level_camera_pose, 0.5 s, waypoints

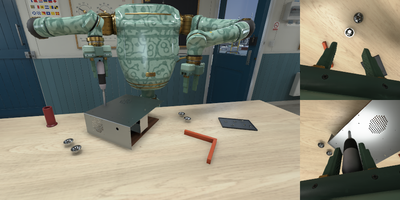R -222 111 631, 5 100 -8, 85 0 52, 37. L 189 189 644, -2 100 4, 81 0 58, 54. Base. Camera 364, 0 35 94, 100 1 0
R444528408505600492585500552037 L547547411498600504581500558054 B500500500

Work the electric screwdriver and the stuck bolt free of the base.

R444528407506600492579500562036 L547547411497600505581500558054
